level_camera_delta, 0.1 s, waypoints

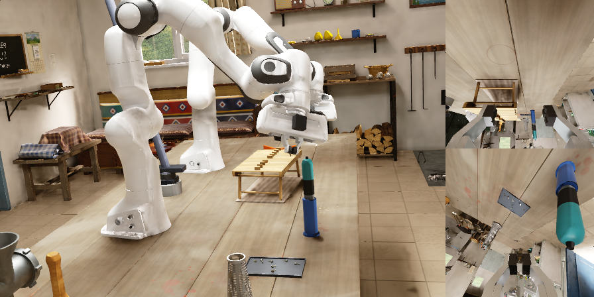R 157 318 1350, -17 86 -48, 92 31 22, 6. L 335 415 2103, -15 91 -39, 94 0 -35, 60. Camera 579, -2 22 98, 100 9 0

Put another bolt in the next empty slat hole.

R526502636528481521494 L500500500
